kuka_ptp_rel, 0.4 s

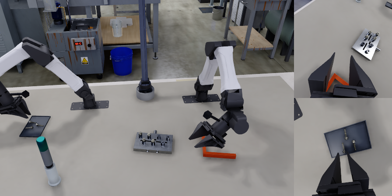R joints -75 34 83 82 81 26, 180 -578 54, 7 34 -94, 98 -21 -1, 23. L joints -2 22 109 34 42 110, 466 160 90, 21 -74 -64, -96 -27 -1, 45. Camera 1211 -80 847, -81 6 -58, 8 100 -1

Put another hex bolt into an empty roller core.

R: PTP_REL {A1 0.16, A2 2.31, A3 0.00, A4 -0.79, A5 0.00, A6 0.00}
R: GRIP(22.7)
